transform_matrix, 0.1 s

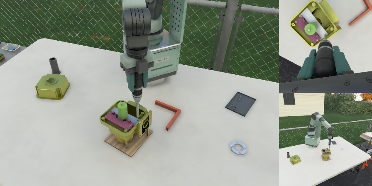R 251 404 300, 0 0 -100, -100 -4 0, 36. Camera 514 995 810, -32 -69 -65, -91 42 0
matrix: 0.044 -0.999 -0.001 0.251 -0.999 -0.044 0.002 0.404 -0.002 0.001 -1.000 0.300; gripper: 0.036

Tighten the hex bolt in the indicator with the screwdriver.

matrix: -0.112 -0.994 -0.001 0.255 -0.994 0.112 0.002 0.401 -0.002 0.001 -1.000 0.318; gripper: 0.000
